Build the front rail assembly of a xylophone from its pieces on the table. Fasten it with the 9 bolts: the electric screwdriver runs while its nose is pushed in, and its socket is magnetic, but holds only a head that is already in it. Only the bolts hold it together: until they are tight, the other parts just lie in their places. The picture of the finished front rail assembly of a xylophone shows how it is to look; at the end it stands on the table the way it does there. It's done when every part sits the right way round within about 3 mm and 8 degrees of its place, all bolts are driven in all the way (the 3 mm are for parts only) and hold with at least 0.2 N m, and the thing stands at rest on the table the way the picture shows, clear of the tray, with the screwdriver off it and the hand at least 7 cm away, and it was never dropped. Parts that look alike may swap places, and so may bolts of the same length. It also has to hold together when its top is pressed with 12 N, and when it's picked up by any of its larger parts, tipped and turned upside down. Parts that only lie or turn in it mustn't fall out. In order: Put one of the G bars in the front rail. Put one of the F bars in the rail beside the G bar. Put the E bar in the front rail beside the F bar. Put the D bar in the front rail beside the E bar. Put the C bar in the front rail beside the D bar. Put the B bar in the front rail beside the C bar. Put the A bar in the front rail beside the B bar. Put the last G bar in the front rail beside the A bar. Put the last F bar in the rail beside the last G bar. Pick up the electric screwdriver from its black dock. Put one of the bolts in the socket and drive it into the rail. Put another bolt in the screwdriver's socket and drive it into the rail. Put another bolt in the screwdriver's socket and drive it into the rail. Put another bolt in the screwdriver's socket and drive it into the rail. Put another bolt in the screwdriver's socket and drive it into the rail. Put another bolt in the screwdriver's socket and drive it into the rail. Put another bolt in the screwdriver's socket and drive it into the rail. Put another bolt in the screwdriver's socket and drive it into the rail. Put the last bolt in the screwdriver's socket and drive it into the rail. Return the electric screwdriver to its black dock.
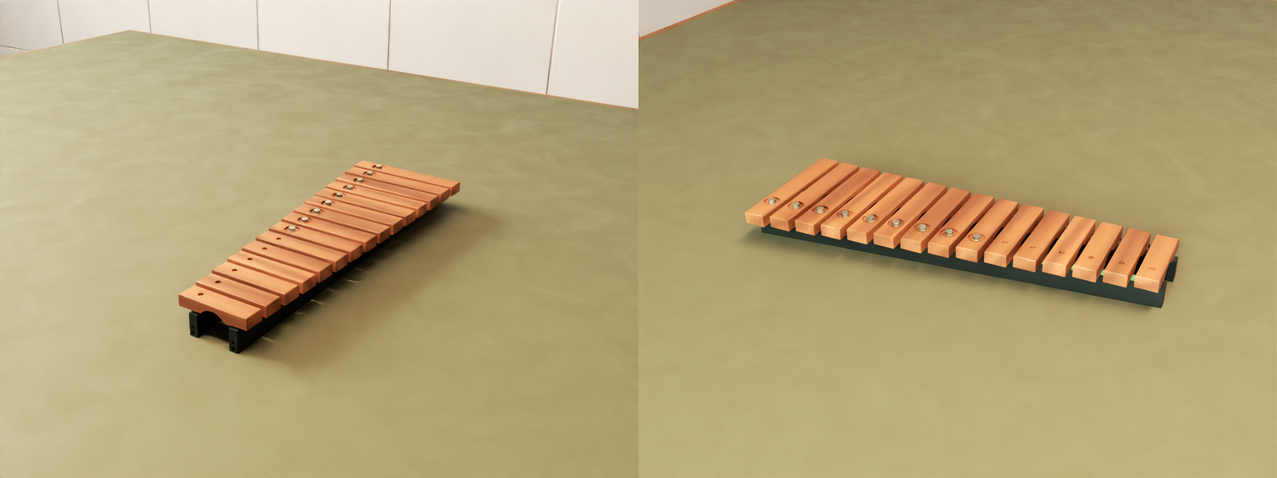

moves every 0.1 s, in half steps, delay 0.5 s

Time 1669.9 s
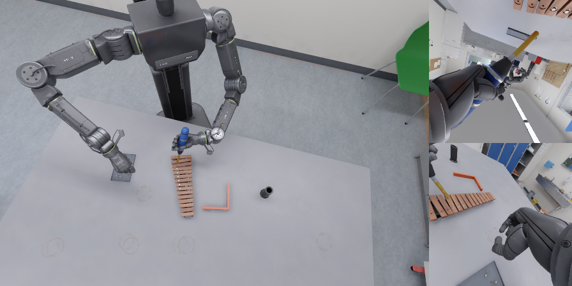C567 R419747321515599508554498416003t515527590i515551591m505536562r492533555l482533550e351667380 L471732337443462427582470451000t514452601i518440604m504466603r490451602l478452590e540730428

R459548502494508510500
R480524503 Ll499500500
hold
hold
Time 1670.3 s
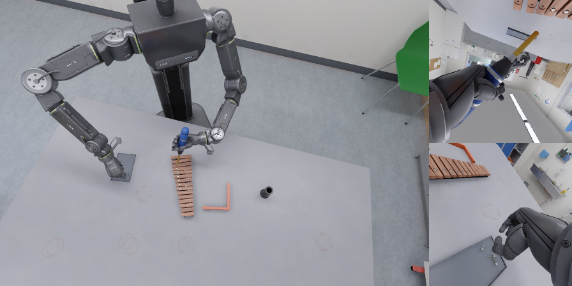C567 R404766319505600503546500411003t515527590i515551591m505536562r492533555l482533550e352670378 L471732337443462427582470451000t514452601i518440604m504466603r490451602l478452590e540730428

R500498502
Ll501501500
hold
hold
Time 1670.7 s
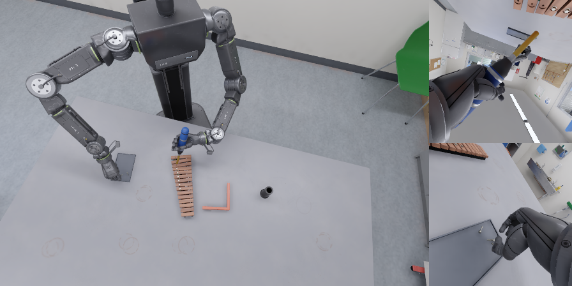C567 R397774319500600500542500409003t515527590i515551591m505536562r492533555l482533550e353674377 L471732337443462427582470451000t514452601i518440604m504466603r490451602l477452590e540730428

hold
hold
hold
Lt498488494
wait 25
R500502502
R499514502500502502500 Ll501501500
R499526502
R499536502 Lm500505497
R499538502500502500500
R499532504
R499522504
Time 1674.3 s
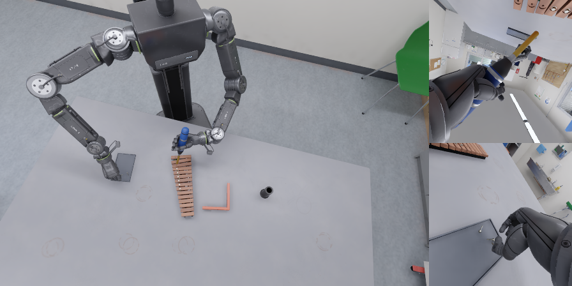C567 R397774319500600500542500409003t515527590i515551591m505536562r492533555l482533550e353675377 L471732337443462427582470451000t514452601i518440604m504466603r490451602l477453590e540729428

R501512504
Lm500504498
Ri500501501
hold
